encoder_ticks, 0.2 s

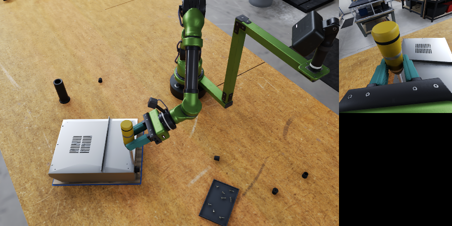R joints -53 23 0 111 -105 70 -71, 424 254 207, 88 -26 -40, -29 -96 0, 36. Camera 634 804 997, -36 -55 -75, -83 56 -1
1447,2310,2052,3315,853,2847,1246,36

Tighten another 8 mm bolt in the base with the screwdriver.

1449,2311,2054,3316,858,2842,1248,0
